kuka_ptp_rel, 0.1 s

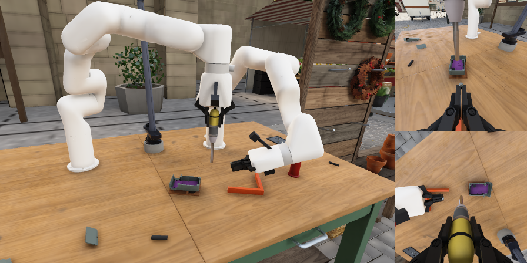R joints 34 22 18 81 -6 79 82, 444 107 280, -1 1 -100, -49 -87 0, 31. L joints -17 37 11 105 44 91 -146, 481 195 109, -46 -82 -34, -87 49 1, 2. Camera 1054 -230 480, -86 39 -33, 41 91 3

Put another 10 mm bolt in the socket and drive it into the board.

R: GRIP(0.0)
L: PTP_REL {A1 0.35, A2 0.64, A3 0.92, A4 0.57, A5 1.18, A6 -0.44, A7 -0.60}
L: GRIP(0.0)
